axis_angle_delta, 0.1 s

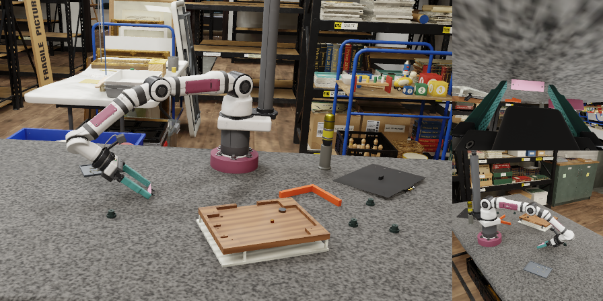R 283 -256 18, -18 76 -63, -97 -23 0, 80. Camera 1596 27 608, -94 -3 -33, -5 100 4

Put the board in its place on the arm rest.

position: 0.0 0.0 -0.2; rotation: -0.89 0.45 -0.01 0.1
